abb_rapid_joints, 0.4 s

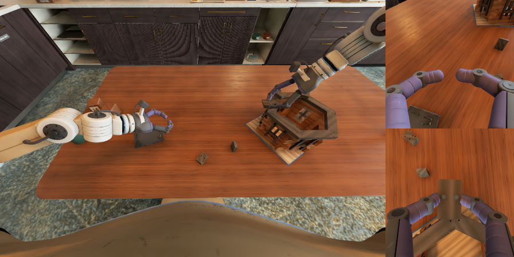R joints 109 48 -106 76 -71 37 128, 463 -304 231, 4 50 -86, 100 -9 0, 21, tips 0 -19 145, 0 18 145. L joints 52 53 -68 126 -28 -25 164, 419 94 181, 51 -70 -50, -81 -59 0, 15, tips 0 16 130, 0 -16 131. Torso joints 485. Base. Head 0 55. Camera 95 0 584, 57 0 -82, 0 -100 0
T_ROB_R: MoveAbsJ [109.0,48.3,-106.4,75.6,-71.2,37.0,128.5], vmax, fine, tool0;
T_ROB_R: g_MoveTo 20.8;
T_ROB_R: Set_thumb [0.0,-19.1,144.7];
T_ROB_R: Set_index [0.0,18.3,145.3];
T_ROB_L: MoveAbsJ [51.6,53.1,-67.9,125.9,-27.5,-24.9,164.3], vmax, fine, tool0;
T_ROB_L: g_MoveTo 15.3;
T_ROB_L: Set_thumb [0.0,16.1,130.0];
T_ROB_L: Set_index [0.0,-15.8,130.6];
Set_torso [485.5];
Set_base [0.0,0.0,0.0];
Set_head [0.0,55.1];

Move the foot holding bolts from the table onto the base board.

T_ROB_R: MoveAbsJ [114.0,40.8,-128.6,54.4,-71.5,56.3,107.1], vmax, fine, tool0;
T_ROB_R: g_MoveTo 5.8;
T_ROB_R: Set_thumb [0.0,3.8,133.9];
T_ROB_R: Set_index [0.0,-15.7,126.5];
T_ROB_L: MoveAbsJ [52.6,53.2,-67.6,126.6,-28.6,-25.0,165.6], vmax, fine, tool0;
T_ROB_L: g_MoveTo 15.9;
T_ROB_L: Set_thumb [0.0,16.0,130.1];
T_ROB_L: Set_index [0.0,-15.8,130.7];
Set_torso [479.2];
Set_base [0.0,0.1,0.0];
Set_head [0.1,55.1];
